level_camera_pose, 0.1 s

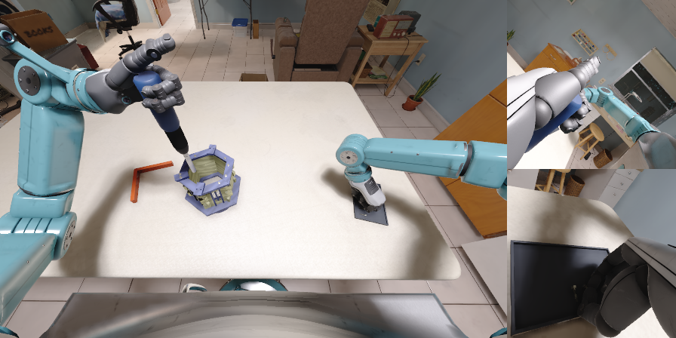R 356 526 232, 13 99 9, 55 0 -84, 0, tips 18 40 105, 19 54 107, 6 43 72. L -116 133 188, 64 -2 -77, -77 -1 -64, 0, tips 66 -95 80, 22 -46 80, 5 -40 76. Base. Head 0 55. Camera 524, 0 82 57, 100 0 0
R589632308513599509555500416000t500500500i500500500m500500500 L471533297564498423423499436000t500500500i500500500m500500500 B500500500 E500500

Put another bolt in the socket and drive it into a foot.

Rt500502499i500498499m500500497 L471533297564498423423500436000t498499500i500500496m500499495
